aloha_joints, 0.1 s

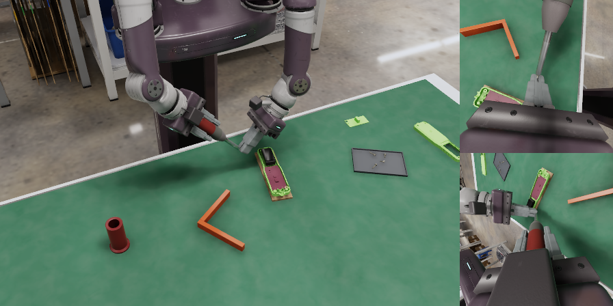R joints 15 16 51 91 54 49 -86, 392 -133 951, 0 64 -77, 41 -70 -58, 32. L joints -14 34 52 81 89 37 19, 394 -33 850, 1 -63 -78, -100 -1 0, 2. Torso joints 754. Base. Camera 1166 -463 1682, -64 32 -69, 44 90 1
[-0.243, 0.601, 0.912, 1.419, 1.558, 0.651, 0.334, 0.02, 0.258, 0.279, 0.890, 1.584, 0.949, 0.860, -1.506, 0.34, 0.754, 0.000, 0.000, 0.000]

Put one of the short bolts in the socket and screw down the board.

[-0.242, 0.599, 0.913, 1.419, 1.560, 0.656, 0.332, 0.00, 0.260, 0.275, 0.884, 1.585, 0.941, 0.863, -1.498, 0.24, 0.754, 0.000, 0.000, 0.000]
